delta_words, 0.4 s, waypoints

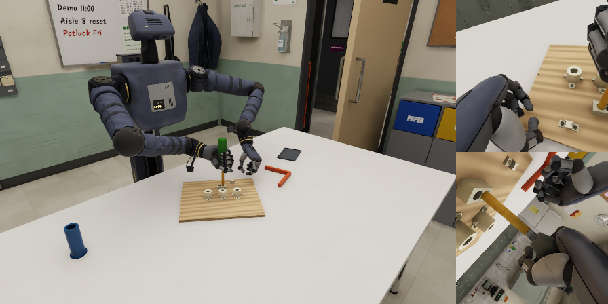R 6 489 948, 49 8 -87, 86 15 50, 0, tips 36 63 103, 20 34 72, 5 33 72, -9 28 69, -21 28 68. L 71 583 1067, -31 91 -29, -69 0 73, 3, tips 18 -34 107, 18 -60 108, 6 -44 74, -10 -40 66, -22 -39 59. Camera 624, 0 41 91, 100 0 0

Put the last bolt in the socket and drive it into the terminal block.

R down 2 tipnear 1t498503499i501510484m499509483r498511481l500511480 L right 0 close 1t500500500i500500500m500500500r500501499l500500500
